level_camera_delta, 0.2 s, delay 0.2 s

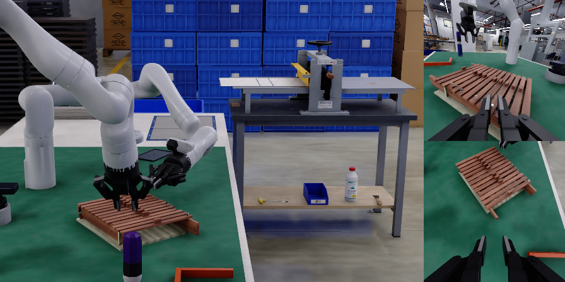R -196 498 1410, -1 87 50, 100 0 2, 28. L -163 585 1824, -45 19 -87, -89 -10 44, 10. Camera 669, 0 24 97, 100 0 0

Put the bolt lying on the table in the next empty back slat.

R500500500 L453480482544506530500
